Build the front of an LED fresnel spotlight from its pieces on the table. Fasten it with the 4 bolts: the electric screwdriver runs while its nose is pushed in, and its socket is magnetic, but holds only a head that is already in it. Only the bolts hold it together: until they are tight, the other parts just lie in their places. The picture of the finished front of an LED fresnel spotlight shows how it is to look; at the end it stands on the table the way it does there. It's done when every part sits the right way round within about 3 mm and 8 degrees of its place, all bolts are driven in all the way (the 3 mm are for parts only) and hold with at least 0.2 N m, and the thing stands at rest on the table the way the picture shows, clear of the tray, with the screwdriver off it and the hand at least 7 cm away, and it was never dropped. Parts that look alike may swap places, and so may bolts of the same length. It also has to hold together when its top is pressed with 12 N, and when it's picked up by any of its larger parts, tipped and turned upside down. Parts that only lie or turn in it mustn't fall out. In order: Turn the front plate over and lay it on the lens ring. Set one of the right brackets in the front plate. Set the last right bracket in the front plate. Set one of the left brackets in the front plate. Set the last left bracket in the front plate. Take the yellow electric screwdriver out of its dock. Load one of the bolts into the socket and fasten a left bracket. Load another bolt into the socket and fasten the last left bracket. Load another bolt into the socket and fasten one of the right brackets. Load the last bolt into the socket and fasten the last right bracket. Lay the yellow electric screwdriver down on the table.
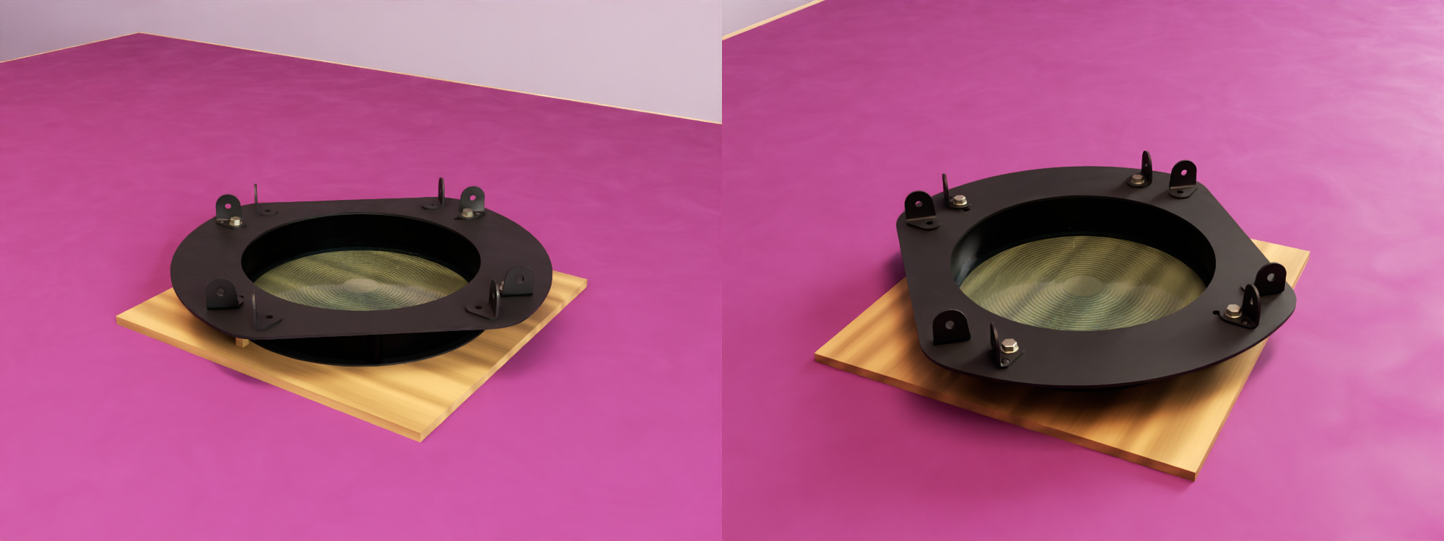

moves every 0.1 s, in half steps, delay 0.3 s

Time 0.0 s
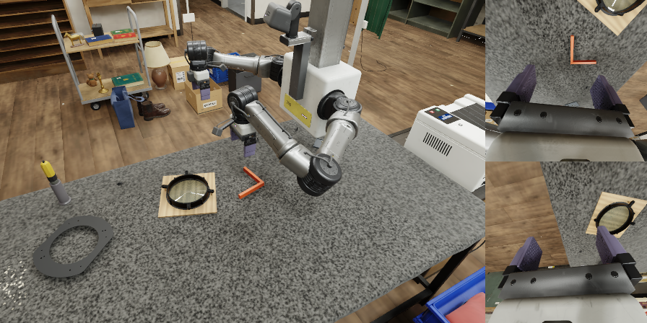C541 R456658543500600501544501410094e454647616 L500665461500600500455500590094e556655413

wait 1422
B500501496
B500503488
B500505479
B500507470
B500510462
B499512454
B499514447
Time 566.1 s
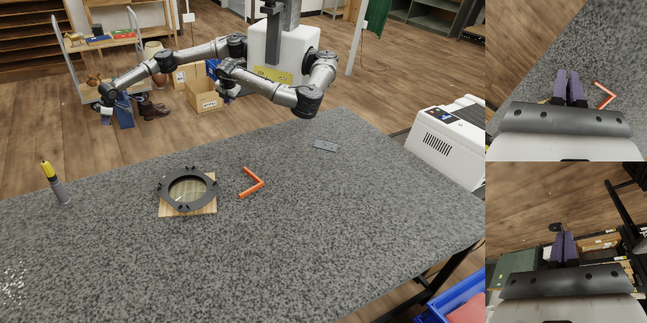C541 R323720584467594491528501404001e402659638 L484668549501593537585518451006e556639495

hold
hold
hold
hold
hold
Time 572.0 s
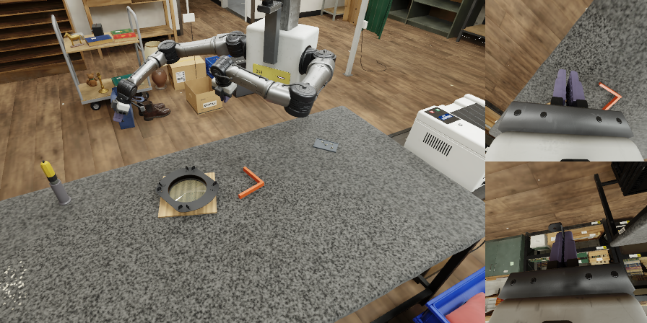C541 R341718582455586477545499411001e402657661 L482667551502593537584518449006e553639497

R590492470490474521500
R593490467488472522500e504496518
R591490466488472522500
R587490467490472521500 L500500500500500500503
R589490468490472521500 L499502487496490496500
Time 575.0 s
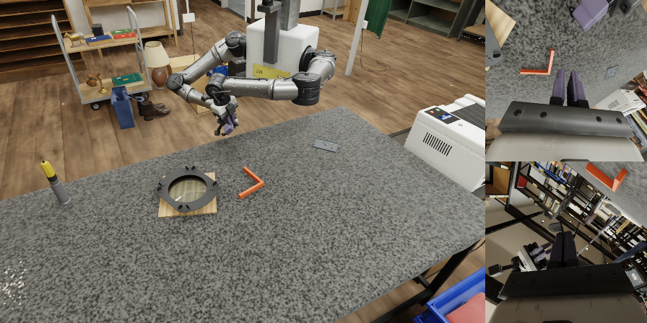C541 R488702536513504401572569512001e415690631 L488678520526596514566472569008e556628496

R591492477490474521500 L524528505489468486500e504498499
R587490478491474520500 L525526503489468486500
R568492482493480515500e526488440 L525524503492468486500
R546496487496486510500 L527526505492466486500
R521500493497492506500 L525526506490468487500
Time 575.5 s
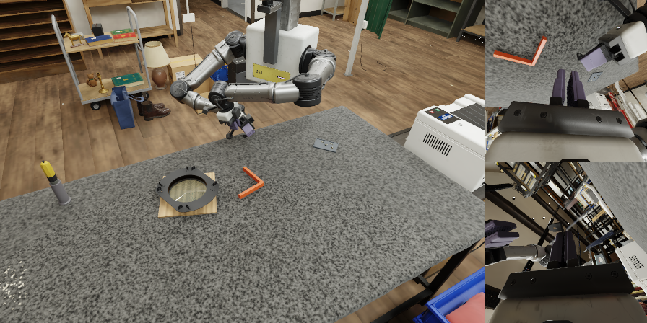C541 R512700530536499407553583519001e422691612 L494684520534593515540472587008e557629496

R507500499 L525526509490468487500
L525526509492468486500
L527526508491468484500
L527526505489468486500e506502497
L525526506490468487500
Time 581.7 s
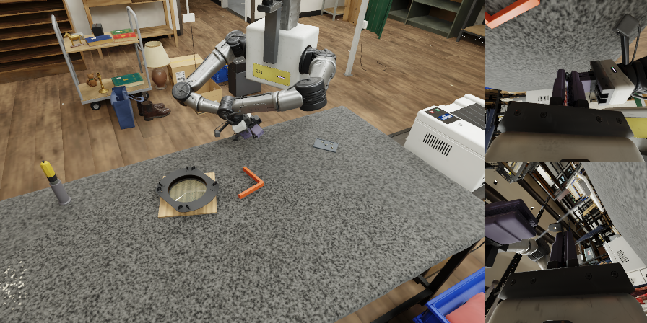C541 R521699528544499410545587521001e426689603 L506697523545587522483484597008e561632494

L510520504
L508518506
L507510504
hold
hold
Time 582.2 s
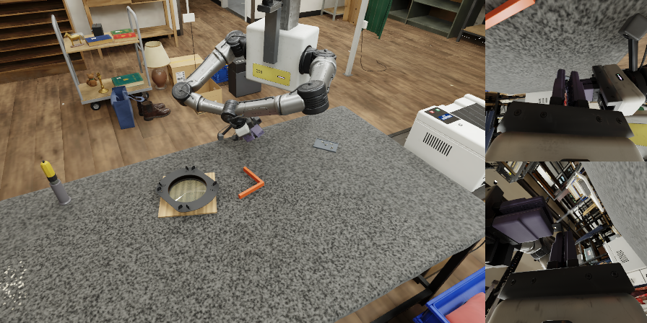C541 R521699528544499410545587521001e426689603 L509703524544587522483484597008e563635493

hold
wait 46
L494492497
L487478495
L482468492e489478505
L480466491
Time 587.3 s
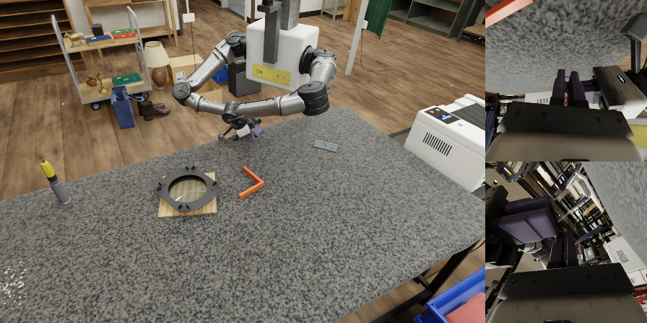C541 R521699528544499410545587521001e426689603 L510703525544587522483484597008e564636493

L483474494
hold
hold
L501500499
hold
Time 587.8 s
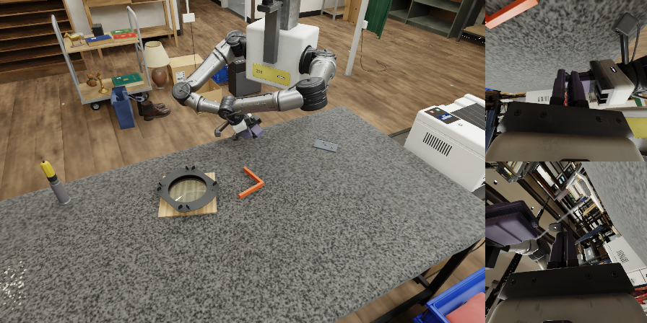C541 R521699528544499410545587521001e426689603 L506697523544587522483484597008e561632494

hold
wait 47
L501504501
L507514502
L513526505
L514528506
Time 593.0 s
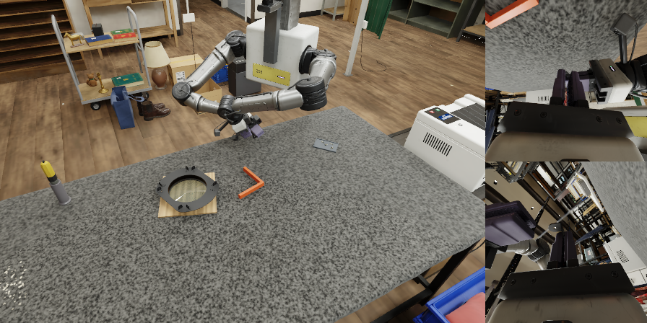C541 R521699528544499410545587521001e426689603 L506696523544587522483484597008e561631494

L511524509
L508520506
L510518504
hold
L503504500
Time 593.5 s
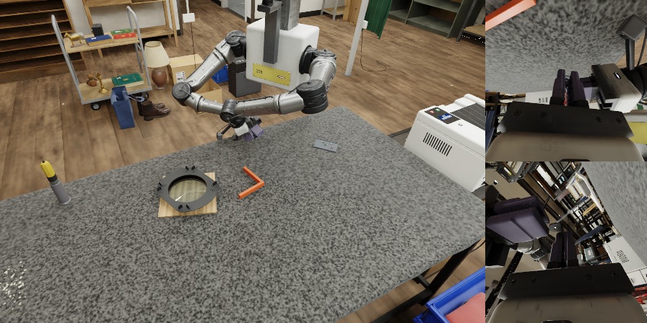C541 R521699528544499410545587521001e426689603 L508702524544587522483484597008e562634493

hold
hold
hold
hold
hold
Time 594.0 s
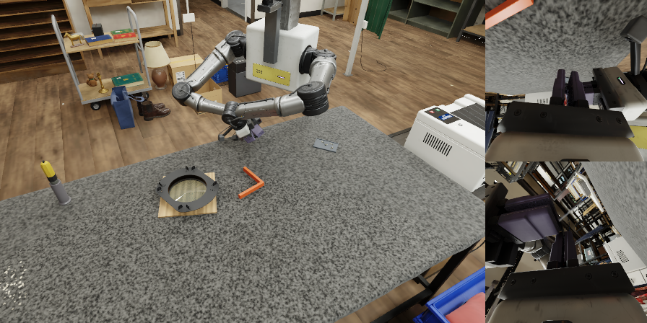C541 R521699528544499410545587521001e426689603 L510704525544587522483484597008e563636493

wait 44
L500500500500500500497
hold
hold
hold
L500500500500500500509
R500500500500500500496 L500500500500500500497
hold
L500500500500500500497
R500500500500500500509 L500500500500500500497
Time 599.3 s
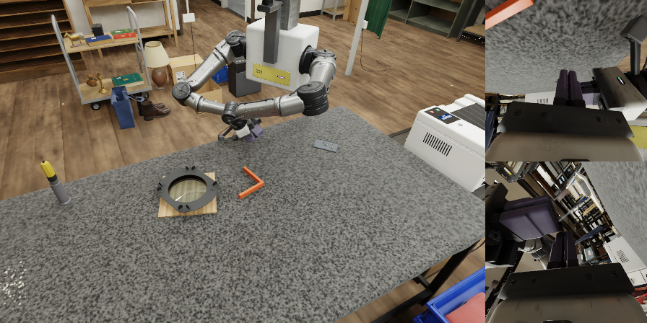C541 R521699528544499410545587521001e426689603 L509704525544587522483484597002e563636493

hold
hold
hold
hold
hold
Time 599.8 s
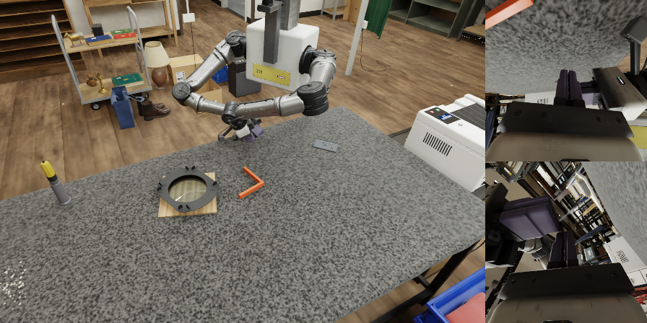C541 R521699528544499410545587521001e426689603 L509704525544587522483484597000e563636493

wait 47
R500500500500500500514
R500500500500500500507
hold
hold
R499500501
R496500507
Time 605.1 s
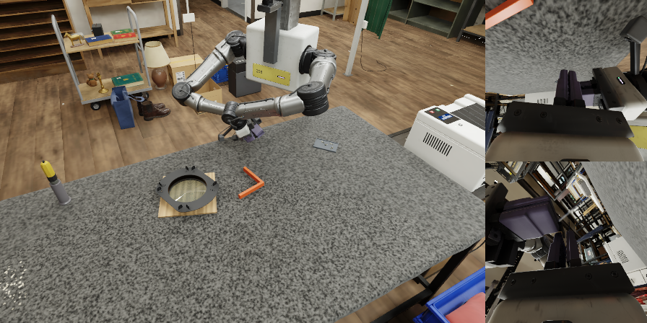C541 R521699528544499410545587521010e426690603 L509704525544587522483484597001e563636493

R491500517
R484500529
R476500536501502499503 L501500499500498500500
R465498530507506499500 L504498490497494500500
R453492517513510496500e468472525 L511494476496486498500
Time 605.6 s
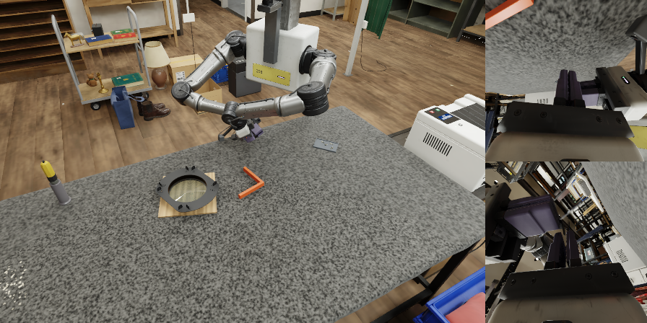C541 R520699530544499410545587521006e425690605 L510704525544587522483484597001e563636493

R441486501521514493500 L518488458494476500500
R432484490527518491500 L524484447492468500500
R431484486529522489500 L527482441489466500500
R430486490529522489500 L527484438489466500500
R428486491529522489500e470440512 L526484437489466500500
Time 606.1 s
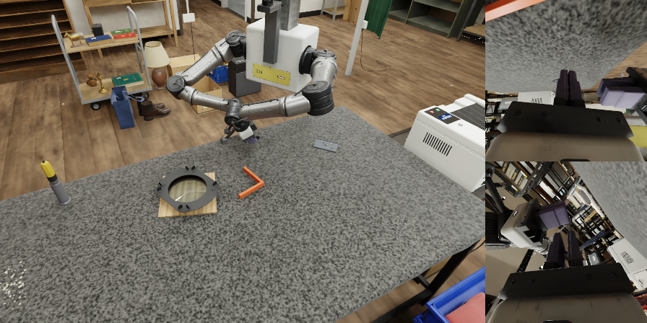C541 R508698535536508407550582527009e418685612 L512702519541588525471487595001e567635492

R425488491530522491500 L524486438490464501500
R427488490530522491500 L524486438490466501500
R431488491530522491500 L527488438490466498500e540484498
R434488494530522491500 L526486440490466498500
R434488494530522491500 L523486440489464500500
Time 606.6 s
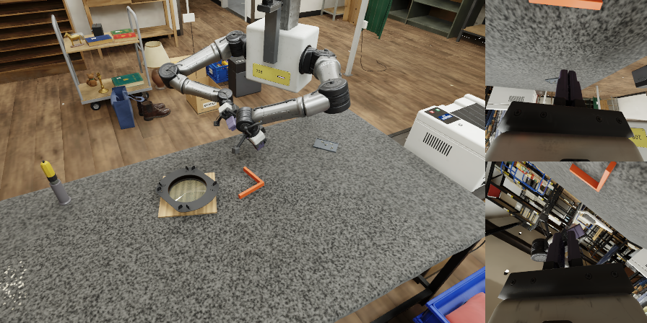C541 R489694532520530407563569536009e410670616 L519698503532590528443495582001e581632490

R435492498529522489500 L516488441489466500500
R438494504527522491500 L511490445489466500500
R440498507530522491500e490450512 L506494451489466500500
R445498508530522491500 L500496453490466501500
R449498510530522491500 L494500456492466500500
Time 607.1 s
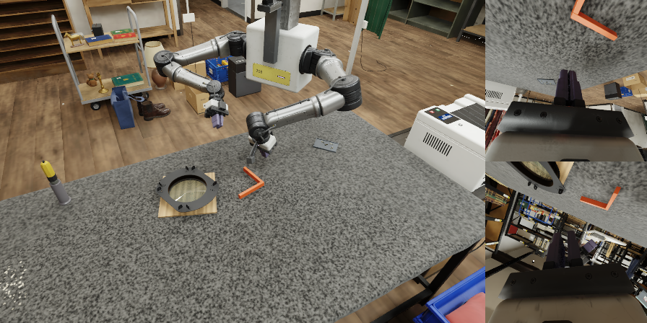C541 R472692531506552415576553538009e405656619 L525695487524593528420502561001e590629489

R450498514530522491500 L490504460490464498500
R451498519530522491500 L484508466489464500500e487496501
R454500521529522489500e495466513 L480510470489466500500
R460502524529522489500 L474510472489466500500
R463502525530522491500 L469512477489466500500
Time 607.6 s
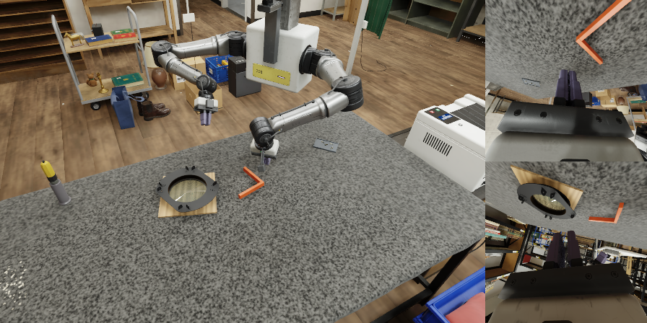C541 R458692534496573431587536534009e403645623 L524695476516595526406507532001e591629489

R465506527530520491500 L464516479490466501500
R468506530530520491500 L461516482490466501500
R469506532530522491500 L452518487489466500500
R471508533530522491500 L446520490489466500500
R472510535529522489500 L438526493489466500500
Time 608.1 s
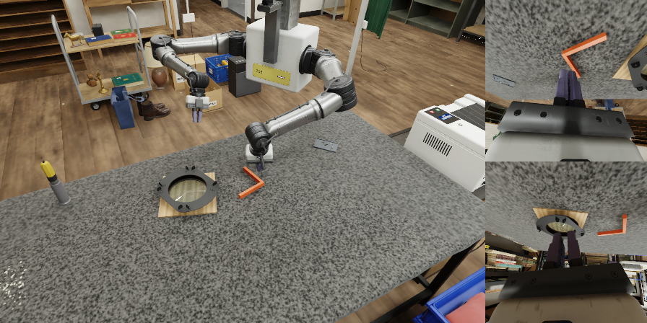C541 R448692541492588454595521524009e402639626 L517698470508597521400508501001e586629489

R471512536529522489500 L434528494489464500500
R469510535530522491500 L434528497489464500500
R471508533530520491500 L436528497490466501500e442512514
R474506533530520491500 L439528497490466501500
R477506531526520492500 L439526497489466500500
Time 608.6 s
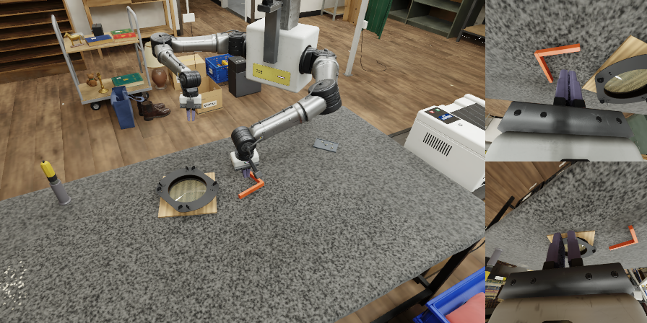C541 R441695550494598480599507508009e401637628 L501704467504599513405508469001e573633491

R487504518 L438530496489466500500
R496500507504504499500 L438530496489466500500
R500500500 L441530496490468501500
L449530499490472501500
L465534501493480501500
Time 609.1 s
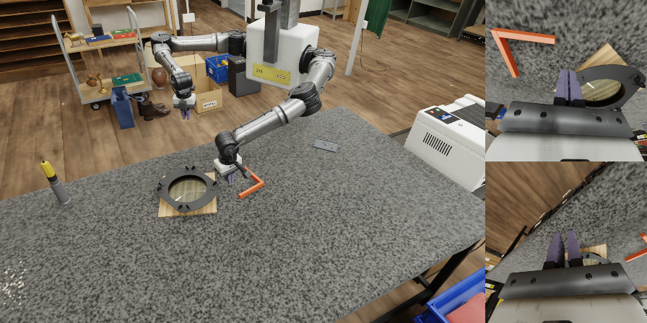C541 R435696557499600500600501494009e401637630 L485711466501600505419504441001e557638495

L482536501496490501500
L493540501
L497536500
L499522501500500500500
hold
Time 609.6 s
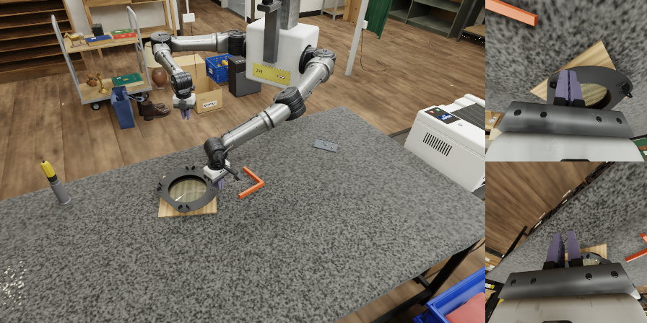C541 R435696557499600500600501494009e401637630 L476720466500600499431499428001e544646501

hold
L501500499
hold
hold
hold
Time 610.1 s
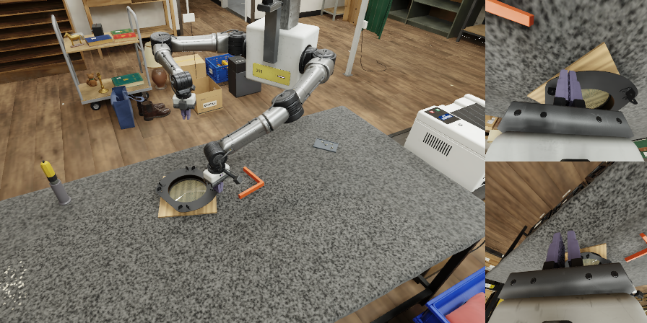C541 R435696556499600500600501494009e401637630 L476724466500600499431499428001e543650502

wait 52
L500504500
L501508499501498499500
L501510499
L503510500
hold
hold
hold
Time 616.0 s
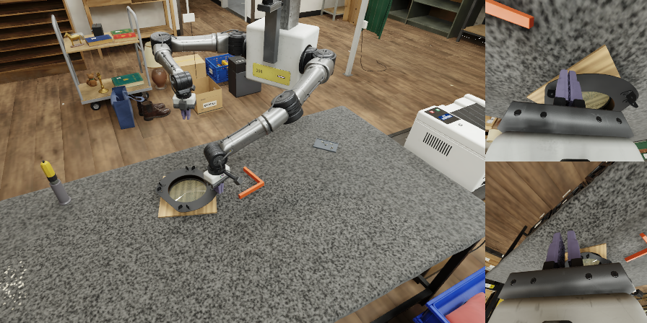C541 R435696556499600500600501494009e401637630 L476725466500600500432500427001e543651503

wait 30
L499500499
L499500499499500499500
L497500500
hold
hold
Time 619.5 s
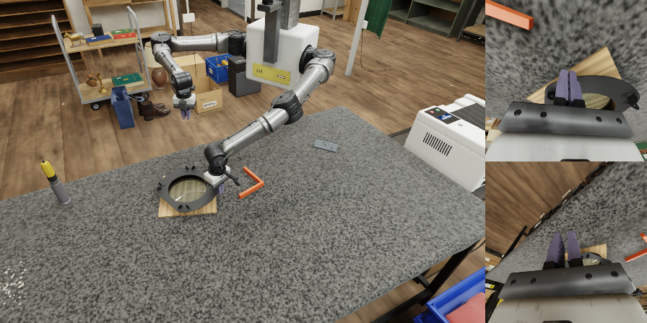C541 R435696556499600500600501494009e401637630 L476726466500600500432500427001e543651503

hold
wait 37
L500500500501500499500
L500502500503500497500
hold
hold
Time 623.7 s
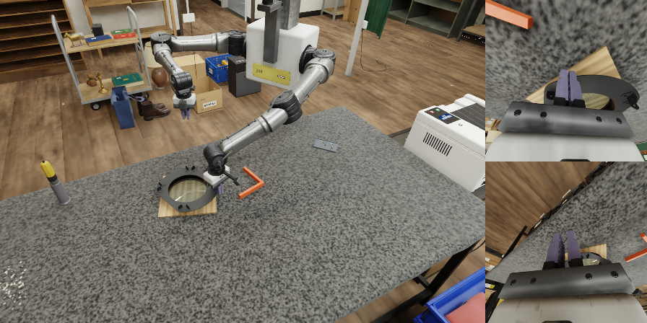C541 R435696556499600500600501494009e401637630 L476726466501600499432500427001e542652503

L500504500
hold
hold
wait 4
L500504500500500500508
hold
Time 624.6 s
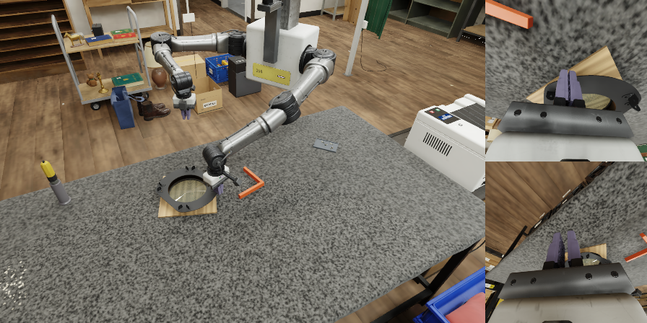C541 R435696556499600500600501494009e401637630 L476726466502600501432502427001e541653504

hold
hold
L501494499
L501480499e503478494
Re501492499 L501466499
L500460500
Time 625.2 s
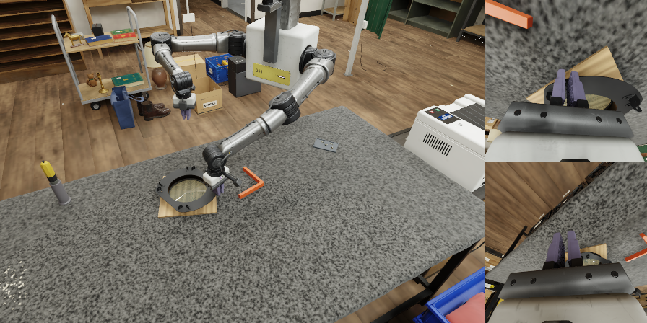C541 R435696556499600500600501494009e401637630 L476727466502600501431502427008e541653504

L500458500
L499454501
L499456501
L500466500
L500480500
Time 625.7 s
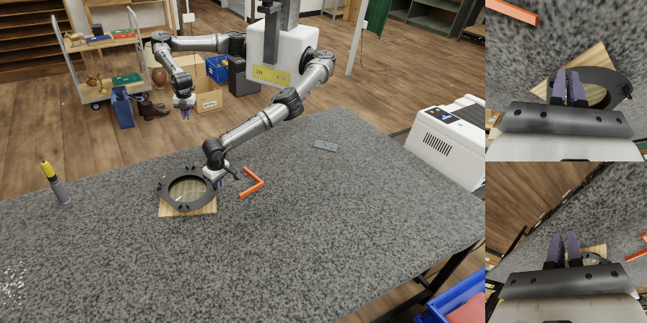C541 R435696556499600500600501494009e401636630 L476718466502600500432502427008e543647502

hold
hold
hold
L500500500
hold
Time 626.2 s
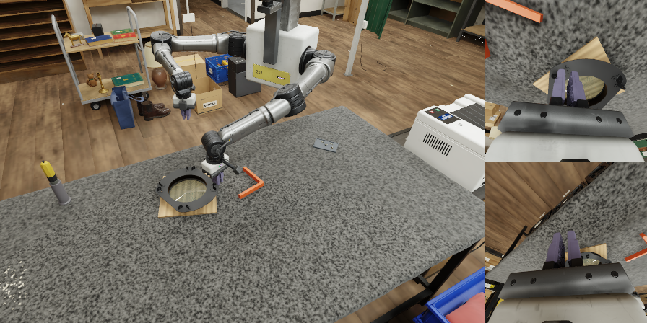C541 R435696556499600500600501494009e401636630 L476712466502600501432502427008e544642501

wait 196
B501500502
B502503509
B504506520
B506510533
B508514544
B511517554
B514519563
B517521571
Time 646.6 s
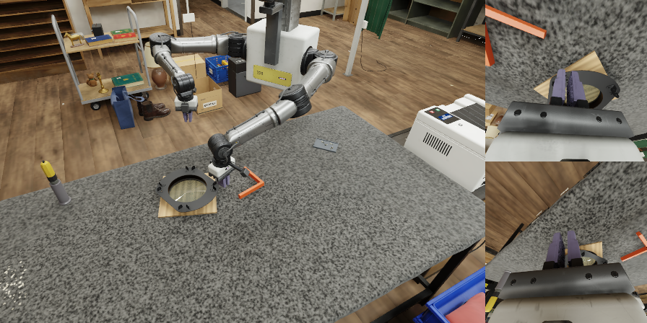C541 R439696549499600500600501499009e402636620 L484712461502600501435502424008e551642499

B519522576
B521522580
B523522582
B525521583
B526519582
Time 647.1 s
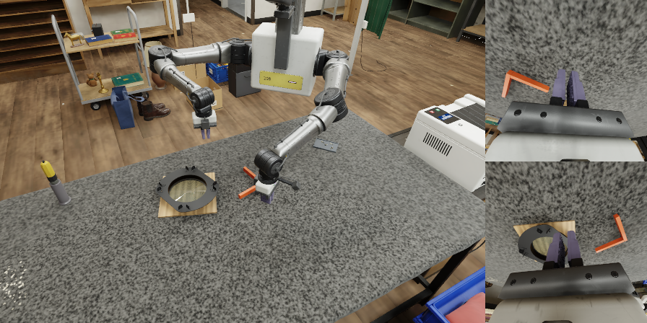C541 R464696514499600500597501522009e412636575 L528712439502600501455502411008e585642491

B525516579
B524514574
B523511568
B521508560
B517507550
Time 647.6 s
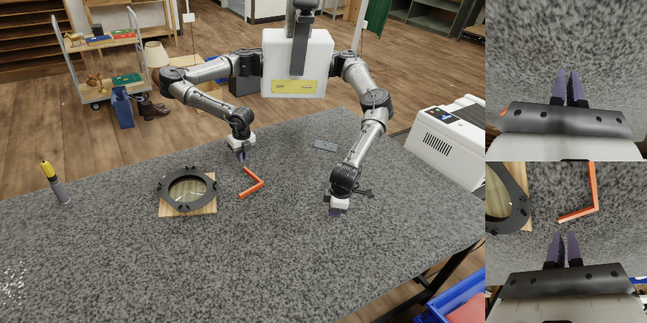C541 R503696477499600499587501549009e435636521 L586711424501600501482502402008e625642491

B513505539
B510503529
B506501517
hold
hold
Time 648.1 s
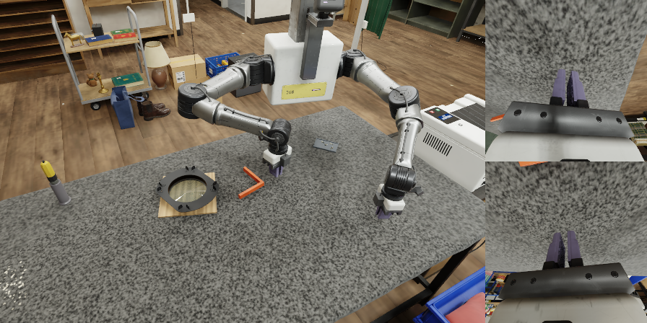C541 R533696458499600499575501566009e457636487 L625711423501600502502502400008e649642496

hold
hold
hold
hold
hold
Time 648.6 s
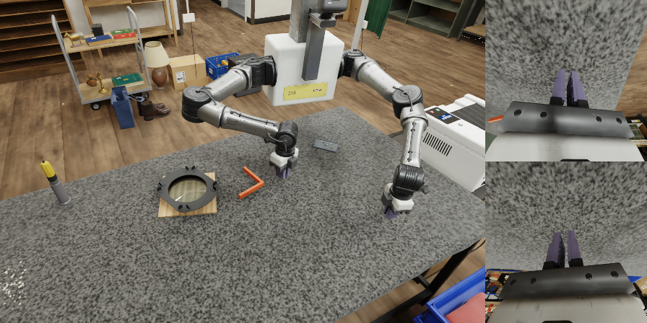C541 R537696457499600499573501568009e460636482 L630712423501600502505502400008e652642497

hold
hold
hold
hold
hold
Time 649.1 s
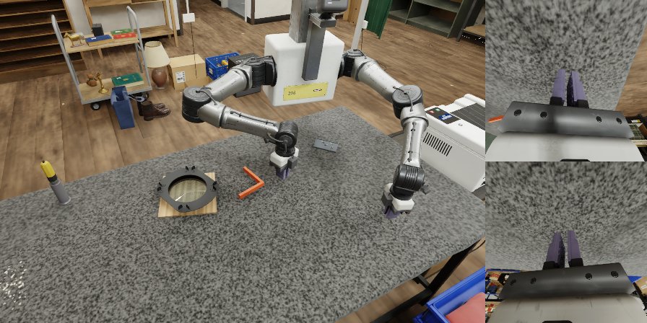C541 R537696456499600499573501568009e460636482 L630712423501600502505502400008e652642497

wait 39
R494500500500500500540 L500496500
R480496502501498504540 L500486500
R458492502503494509540 L500468500
R428488502502490514540 L500446500
R407484503504488518540 L501426499
R395482506504486521535 L504416499
R392482506504486524500e449488545 L504410499e504446507
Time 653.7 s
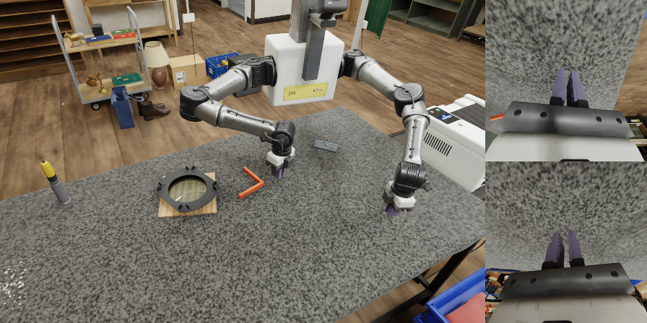C541 R531695457496600500571503570016e458635484 L630707423501600502505502400008e653640497

R390484506504486524500 L501406499
R390484506505486523500 L499408499
R388484504505484523500 L497416500
R390484503504484524500 L497428503
R390482503504486524500 L499448501
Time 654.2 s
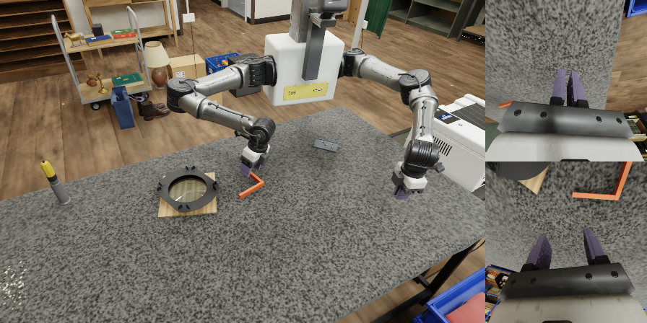C541 R504691458477597501560514579055e445633495 L631685423501600502505502400008e655628499

R390482503504486524500 L500470500
R388484504504486524500
R387484506504486524500 L499498501
R390480506504486524500
R391478504504484524500 L500500500
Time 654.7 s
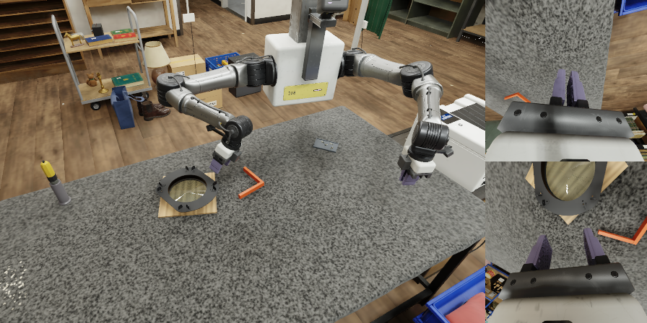C541 R475686459458591500546521586055e434635509 L631671423501600502506502400008e654621500

R390478503504484524500
R388480501502486523500
R388480501502486523500
R388482501504484524500
R388482501504484524500
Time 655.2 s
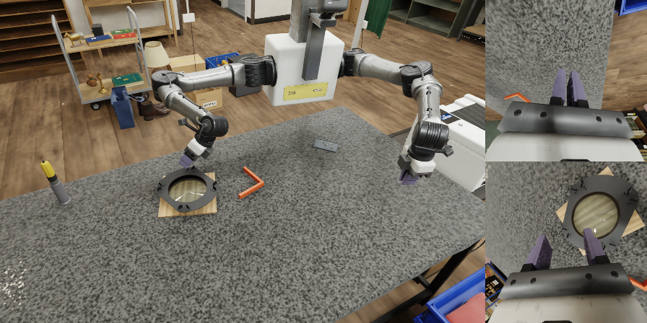C541 R447681460440580497529525592055e425640524 L630671423501600502506502400008e654621500

R387482500504484524500e487522551
R387482500504486524500 Le497494500
R390482500504486524500e492522544
R392478500504484524500
R392480500504484524500
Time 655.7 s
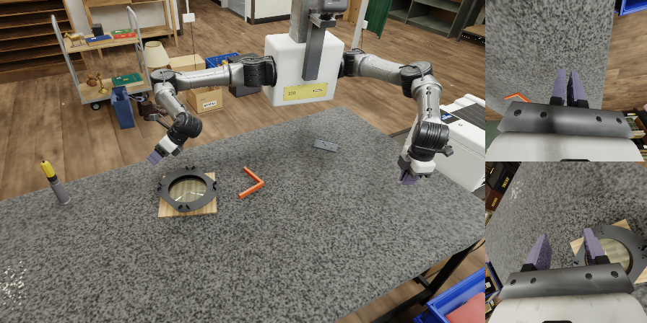C541 R418677460427567490512526596055e420644538 L630671423501600502506502400008e654621500

R391476501502484523500
R390478503502484523500e498514535
R387480503504484524500
R388482501504484524500
R390484500504484524500
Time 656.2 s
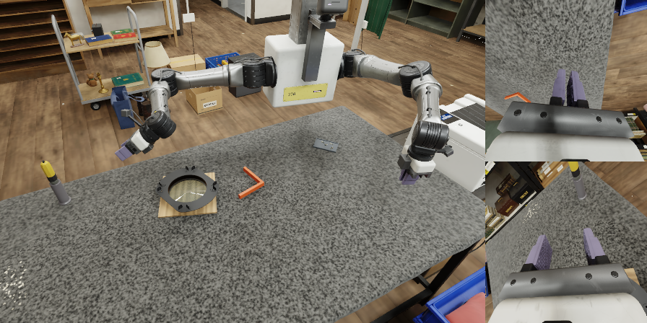C541 R390672461417552483494523597055e419648549 L630671423501600502506502400008e653621500

R390480500502484523500e500504511
R391480501502484523500
R392480503504484524500
R392478503504484524500
R391476501504484524500
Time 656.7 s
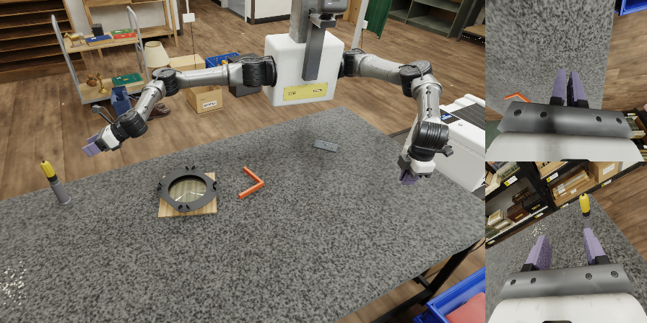C541 R361667461411536473477517596055e418649554 L630671423501600502506502400008e653620500

R394476502502484523500
R397476502502484523500
R401478500502484523500
R414482499502486520500
R438486498502490514500
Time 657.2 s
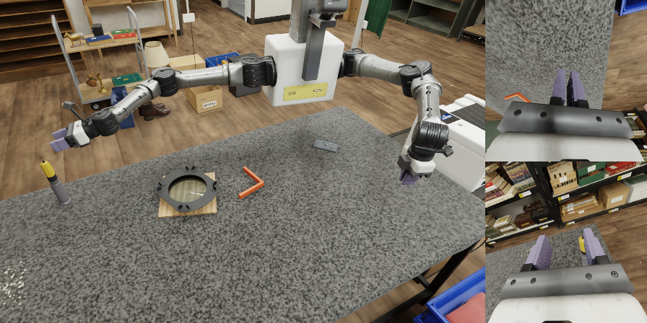C541 R333662462409519462463508592055e418647550 L630671423501600502506502400008e653620500

R463490499501494510500
hold
R497498497500498500500
hold
hold
